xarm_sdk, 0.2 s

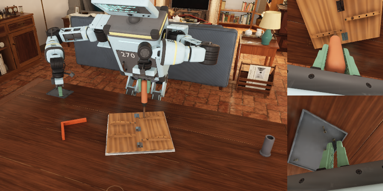R 392 -404 23, 3 -4 -100, 76 65 0, 9. L 457 186 197, 0 0 -100, 0 -100 0, 32. Base. Camera 1484 552 784, -82 -29 -50, -34 94 1
right.set_servo_cartesian([392.2, -404.5, 23.2, 179.9, 2.7, 130.4])
right.set_gripper_position(71)
left.set_servo_cartesian([456.6, 186.1, 196.7, -180.0, -0.3, 0.1])
left.set_gripper_position(245)
base.move(0.0, 0.0, 0.0)

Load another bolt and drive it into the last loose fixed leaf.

right.set_servo_cartesian([393.1, -404.1, 19.2, 179.9, 2.8, 130.4])
right.set_gripper_position(74)
left.set_servo_cartesian([456.7, 186.3, 190.5, -180.2, -0.3, 0.1])
left.set_gripper_position(3)
base.move(0.0, 0.1, 0.0)
